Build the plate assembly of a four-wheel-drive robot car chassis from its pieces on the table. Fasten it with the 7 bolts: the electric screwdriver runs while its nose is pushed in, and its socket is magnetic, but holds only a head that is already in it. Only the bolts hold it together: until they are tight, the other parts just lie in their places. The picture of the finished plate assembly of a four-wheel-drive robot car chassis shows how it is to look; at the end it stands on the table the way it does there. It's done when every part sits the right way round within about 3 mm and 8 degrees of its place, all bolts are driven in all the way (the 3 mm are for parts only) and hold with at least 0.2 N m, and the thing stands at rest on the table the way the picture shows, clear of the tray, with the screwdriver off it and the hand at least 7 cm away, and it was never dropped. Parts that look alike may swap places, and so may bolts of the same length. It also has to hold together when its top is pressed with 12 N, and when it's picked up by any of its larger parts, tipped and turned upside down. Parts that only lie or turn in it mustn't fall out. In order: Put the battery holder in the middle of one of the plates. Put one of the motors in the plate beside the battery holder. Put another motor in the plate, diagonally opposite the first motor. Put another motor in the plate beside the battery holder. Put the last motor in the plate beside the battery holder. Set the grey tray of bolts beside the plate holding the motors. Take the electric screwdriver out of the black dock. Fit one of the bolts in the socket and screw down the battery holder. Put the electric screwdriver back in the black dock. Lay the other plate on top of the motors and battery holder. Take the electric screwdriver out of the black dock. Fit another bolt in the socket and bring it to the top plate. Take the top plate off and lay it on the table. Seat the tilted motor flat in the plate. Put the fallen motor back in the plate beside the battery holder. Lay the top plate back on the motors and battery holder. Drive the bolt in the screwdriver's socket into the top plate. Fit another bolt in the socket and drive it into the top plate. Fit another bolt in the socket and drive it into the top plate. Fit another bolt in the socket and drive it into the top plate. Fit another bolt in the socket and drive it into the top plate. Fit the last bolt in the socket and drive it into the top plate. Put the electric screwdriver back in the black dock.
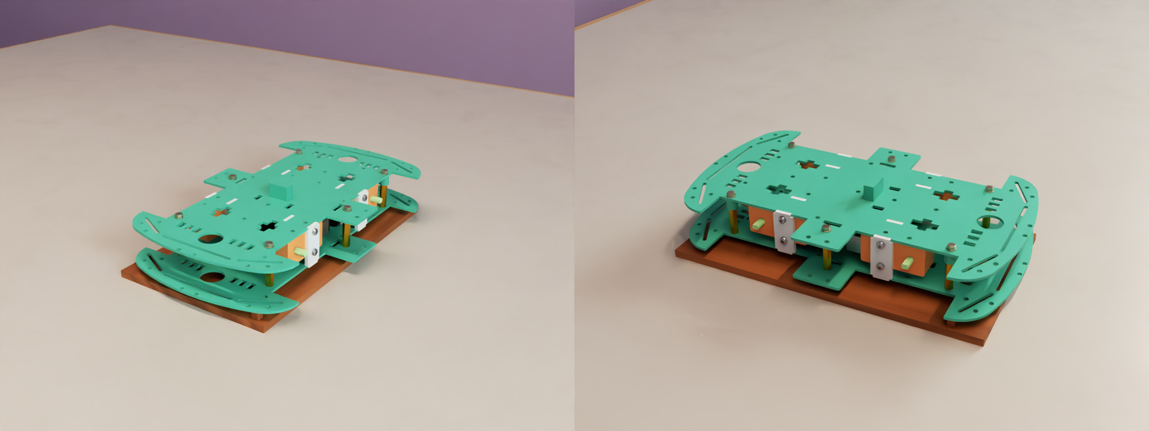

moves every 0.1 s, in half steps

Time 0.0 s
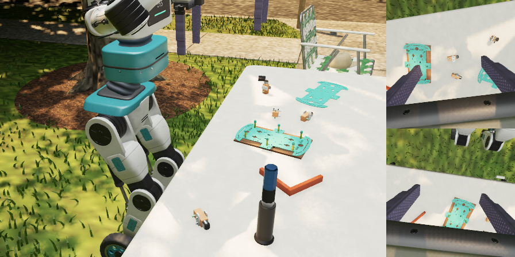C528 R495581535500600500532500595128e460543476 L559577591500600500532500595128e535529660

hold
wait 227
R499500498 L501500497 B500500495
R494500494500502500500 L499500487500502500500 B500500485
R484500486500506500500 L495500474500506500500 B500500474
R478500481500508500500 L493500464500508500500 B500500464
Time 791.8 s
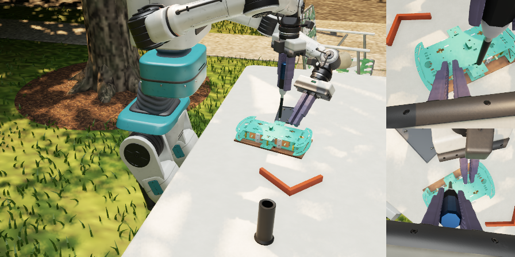C528 R576620546501600501536500407028e538535482 L583649534447571453434500575009e575582623

hold
hold
hold
hold
hold
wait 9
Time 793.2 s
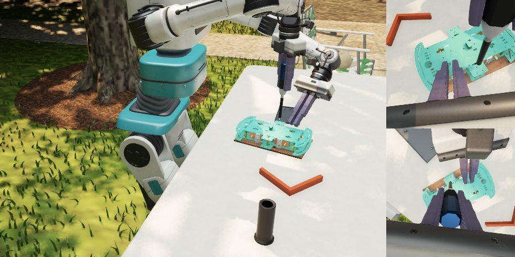C528 R576620546501600501536500407028e538535482 L583649534447571453434500575009e575582623

hold
hold
hold
hold
hold
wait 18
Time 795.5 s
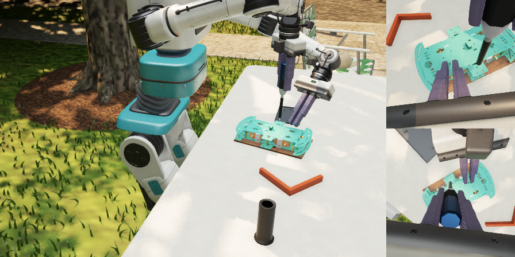C528 R576620546501600501536500407028e538535482 L583649534447571453434500575009e575582623

hold
hold
hold
hold
hold
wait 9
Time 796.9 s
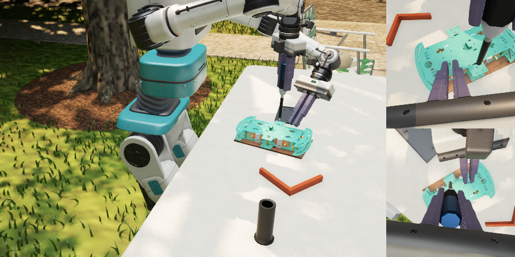C528 R576620546501600501536500407028e538535482 L583649534447571453434500575009e575582623

hold
hold
hold
hold
hold
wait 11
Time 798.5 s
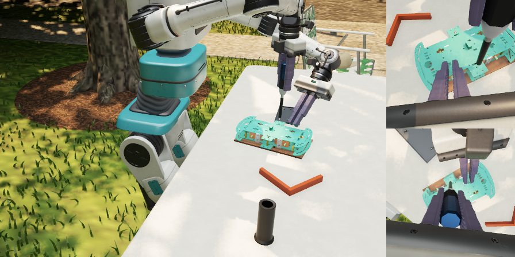C528 R576620546501600501536500407028e538535482 L583649534447571453434500575009e575582623

hold
hold
hold
hold
hold
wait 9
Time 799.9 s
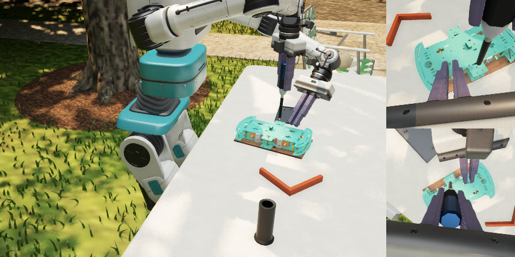C528 R576620546501600501536500407028e538535482 L583649534447571453434500575009e575582623

hold
hold
hold
hold
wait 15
R500496500
